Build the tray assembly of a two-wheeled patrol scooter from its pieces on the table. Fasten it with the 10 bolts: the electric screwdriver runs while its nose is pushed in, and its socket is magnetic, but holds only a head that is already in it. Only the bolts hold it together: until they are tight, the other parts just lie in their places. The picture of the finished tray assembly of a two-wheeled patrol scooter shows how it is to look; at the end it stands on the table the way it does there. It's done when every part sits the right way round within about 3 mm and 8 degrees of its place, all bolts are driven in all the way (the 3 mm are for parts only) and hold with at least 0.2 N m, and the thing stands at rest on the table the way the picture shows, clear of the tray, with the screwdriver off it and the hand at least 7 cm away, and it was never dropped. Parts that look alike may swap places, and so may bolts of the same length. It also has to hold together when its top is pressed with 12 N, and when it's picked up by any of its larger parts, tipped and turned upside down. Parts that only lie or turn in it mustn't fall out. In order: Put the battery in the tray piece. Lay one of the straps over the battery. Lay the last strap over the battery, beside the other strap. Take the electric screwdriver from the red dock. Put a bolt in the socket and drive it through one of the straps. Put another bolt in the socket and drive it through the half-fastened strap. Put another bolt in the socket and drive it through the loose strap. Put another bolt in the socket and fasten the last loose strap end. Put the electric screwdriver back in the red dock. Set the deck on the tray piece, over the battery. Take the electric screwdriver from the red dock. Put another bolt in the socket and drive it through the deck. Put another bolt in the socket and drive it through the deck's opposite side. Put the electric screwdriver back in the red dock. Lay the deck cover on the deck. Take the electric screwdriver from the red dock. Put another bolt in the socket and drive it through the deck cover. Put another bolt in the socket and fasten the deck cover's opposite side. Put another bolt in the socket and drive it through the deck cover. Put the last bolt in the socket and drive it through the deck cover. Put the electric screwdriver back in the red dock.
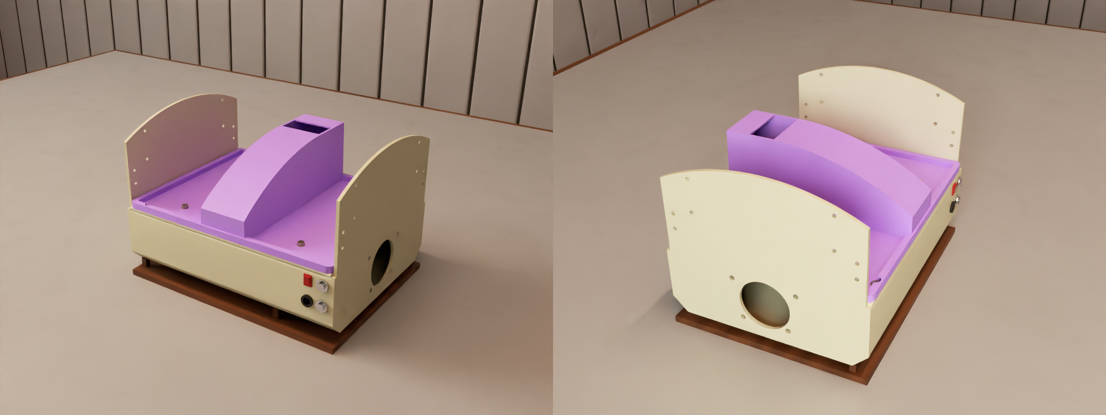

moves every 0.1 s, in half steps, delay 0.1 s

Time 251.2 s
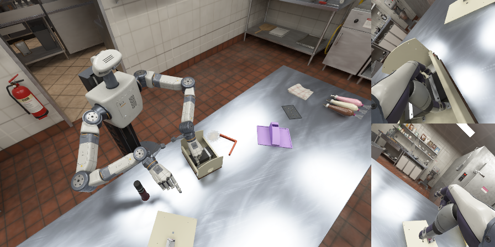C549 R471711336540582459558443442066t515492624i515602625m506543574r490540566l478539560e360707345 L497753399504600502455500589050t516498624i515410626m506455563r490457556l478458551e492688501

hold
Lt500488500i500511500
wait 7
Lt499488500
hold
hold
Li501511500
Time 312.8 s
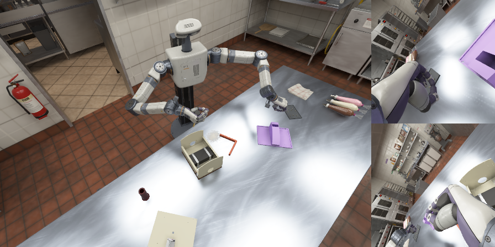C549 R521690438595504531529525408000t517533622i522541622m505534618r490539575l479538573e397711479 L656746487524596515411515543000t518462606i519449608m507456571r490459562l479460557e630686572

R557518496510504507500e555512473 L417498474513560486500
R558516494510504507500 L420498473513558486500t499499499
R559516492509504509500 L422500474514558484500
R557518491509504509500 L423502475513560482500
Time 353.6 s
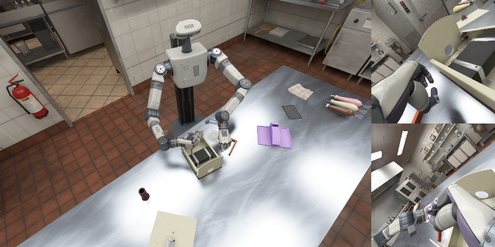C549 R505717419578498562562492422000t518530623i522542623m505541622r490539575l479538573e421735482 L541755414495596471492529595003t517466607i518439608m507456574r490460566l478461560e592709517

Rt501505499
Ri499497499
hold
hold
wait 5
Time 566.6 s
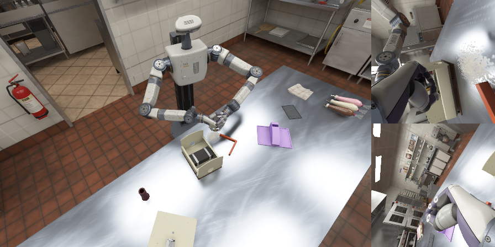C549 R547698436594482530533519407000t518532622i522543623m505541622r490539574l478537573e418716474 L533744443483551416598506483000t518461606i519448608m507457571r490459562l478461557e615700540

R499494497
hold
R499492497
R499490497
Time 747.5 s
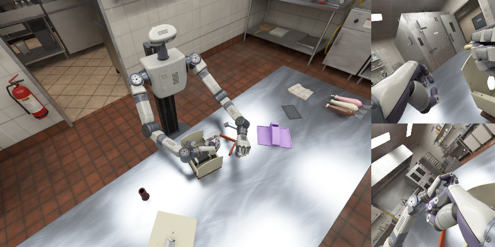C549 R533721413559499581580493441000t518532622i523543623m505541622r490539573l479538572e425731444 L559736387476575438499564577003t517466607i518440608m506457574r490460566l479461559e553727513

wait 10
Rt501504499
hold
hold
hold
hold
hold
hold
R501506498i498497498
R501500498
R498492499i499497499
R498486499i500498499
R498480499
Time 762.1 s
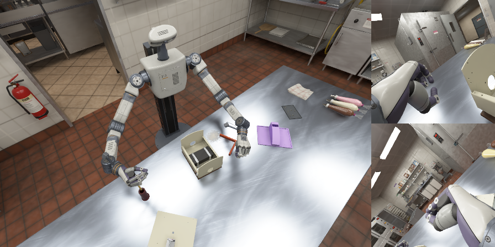C549 R438697347599497515515495401000t517531622i522543623m505541622r490539573l478538572e369720442 L559736387476575438499564577003t517466607i518440608m506457574r490460566l479461559e553727513

R499520502498500504500
R499528502
R500534500t501505499
R500542500
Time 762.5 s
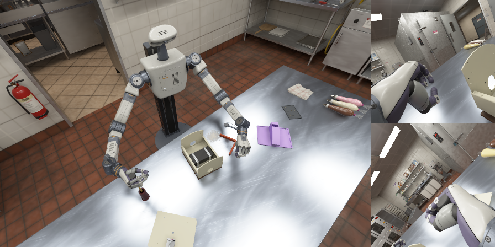C549 R437702347599498515515494401000t517531622i522543623m505541622r490539573l478538572e370722443 L559736387476575438499564577003t517466607i518440608m506457574r490460566l479461559e553727513

R502550501
R501550503
R501548503
R500542500
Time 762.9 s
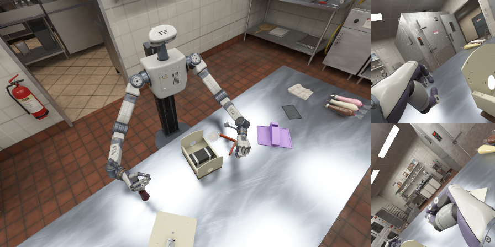C549 R438713347599498515515494401000t517531622i522543623m505541622r490539573l478538572e373726444 L559736387476575438499564577003t517466607i518440608m506457574r490460566l479461559e553727513

R500532500
R500516500
hold
R499498502
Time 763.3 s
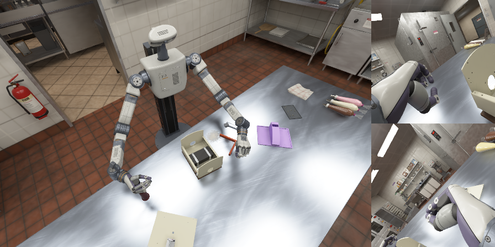C549 R438719347599498515515494401000t517531622i522543623m505541622r490539573l478538572e376728445 L559736387476575438499564577003t517466607i518440608m506457574r490460566l479461559e553727513

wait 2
R500498500
hold
R500500500
R500502500
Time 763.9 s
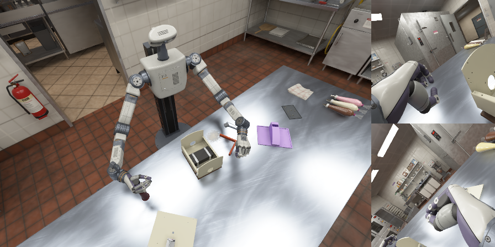C549 R437719347599498515515494401000t517531622i522543623m505541622r490539573l478538572e376728445 L559736387476575438499564577003t517466607i518440608m506457574r490460566l479461559e553727513

R500506500
R500508500
R503510499
R503508499
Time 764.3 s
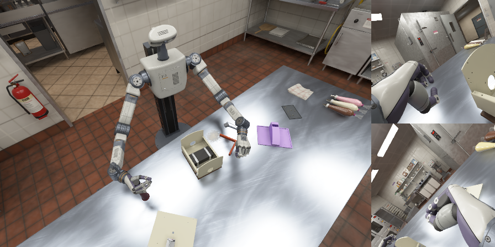C549 R437721347599498515515494401000t517531622i522543623m505541622r490539573l478538572e376728445 L559736387476575438499564577003t517466607i518440608m506457574r490460566l479461559e553727513

R501508498
R498508499500500500500
R499506502
R500498500
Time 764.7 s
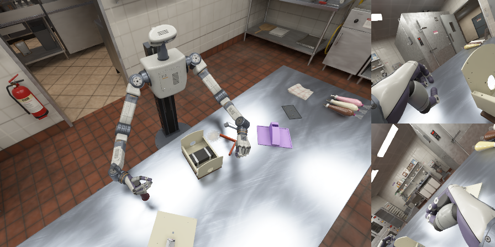C549 R437722347599497515514494401000t517531622i522543623m505541622r490539573l478538572e377729445 L559736387476575438499564577003t517466607i518440608m506457574r490460566l479461559e553727513

hold
hold
hold
hold
hold
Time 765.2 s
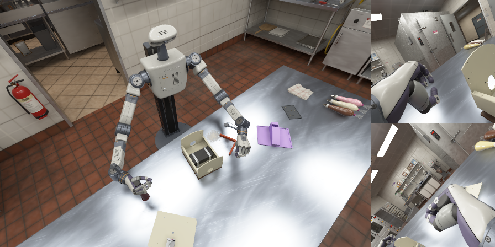C549 R438722346599497515515494401000t518531622i522543623m505541622r490539573l478538572e377729445 L559736387476575438499564577003t517466607i518440608m506457574r490460566l479461559e553727513

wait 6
Rt502504499
hold
hold
hold
Rt501504499
R499500502497498501500
R499502502
R499504502
hold
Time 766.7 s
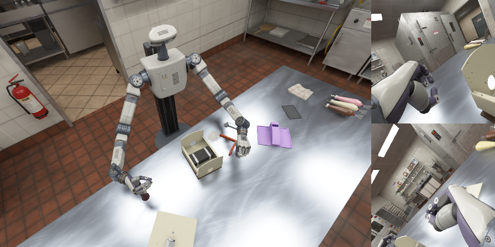C549 R437722347599497515515494401000t518531622i522543623m505541622r490539573l478538572e378729445 L559736387476575438499564577003t517466607i518440608m506457574r490460566l479461559e553727513

R500502500
Rt500504499
hold
hold
hold
hold
Rt501504500
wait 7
R498502499501500498500r500500495l501501490
Rt500502500i500502501m500501501l501501491
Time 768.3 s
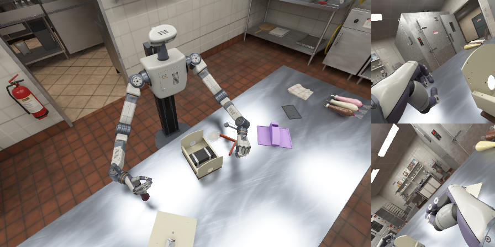C549 R437723347599498515515493401000t518531623i522543623m505541622r490539573l478538572e378729445 L559736387476575438499564577003t517466607i518440608m506457574r490460566l479461559e553727513

R500502500t500496502i504516505m501511505r500500499l501500491
Rt498475504i505539506m501528507r499505522l502500505
Rt498467502i500552502m500553504r496533545l499513528
Rt498467498i496541498m498551499r495560545l494544536
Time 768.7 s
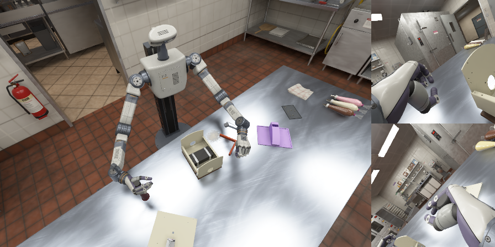C549 R437723347599497515515493401019t517522625i526559628m506553627r490538578l479537573e378729445 L559736387476575438499564577003t517466607i518440608m506457574r490460566l479461559e553727513

Ri495527496m498533497r496556525l492561524
Rt499488497i497514496r501533504l495549504
Rm499506498r502514498l499526493
Rt500498500r502509499l501510495
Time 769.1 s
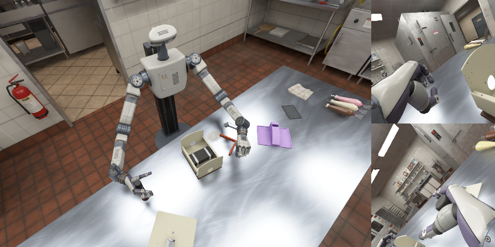C549 R437723347599497516515493401096t515488623i522603625m505602627r486599623l471597606e378729445 L559736387476575438499564577003t517466607i518440608m506457574r490460566l479461559e553727513

Rl500506497
hold
hold
hold
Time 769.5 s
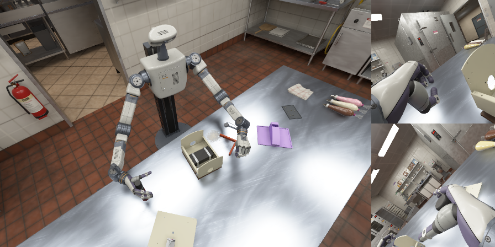C549 R437723347599497516515493401096t515488623i521605624m504606625r488607622l472604603e378729445 L559736387476575438499564577003t517466607i518440608m506457574r490460566l479461559e553727513

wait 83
R496502498 L501496503
R490502498 L500490504
R479500497 L502486514
R469498496 L504482524
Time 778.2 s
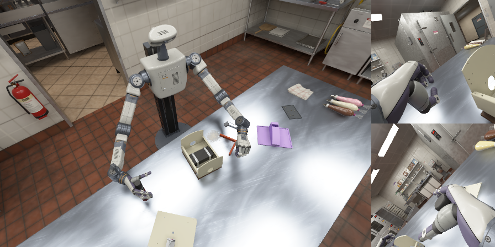C549 R436723347599497516515494401096t515488623i521605624m504606625r488607622l472604602e378729445 L559735387476575438499564577003t517466607i518440608m506457574r490460566l479461559e553727514

R453496496 L509476537
R441492494 L512472545
R432488494 L515468553
R427484495 L515466558
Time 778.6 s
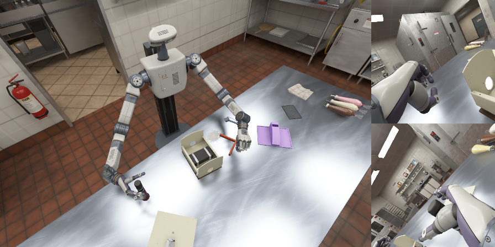C549 R427722346599497515515494401096t515488623i521605624m504606625r488607622l472604602e375726444 L561730395476575438499564577003t517466607i518440608m506457574r490460566l479461559e558728521

R437474502 L512464559
R454462514 L513466557
R474448527 L513466557
R494434537e445500536 L514468560
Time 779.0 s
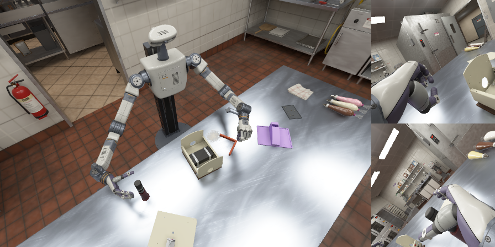C549 R413717346599497515515494401096t515488623i521605624m504606625r488607622l472604602e368723444 L564722407477575438498564577003t517466607i518440608m506457574r490460566l479461559e564729532

R509428546 L514468560
R516426552 L512468559
R516432545 L510470549
R515442538 L509476537
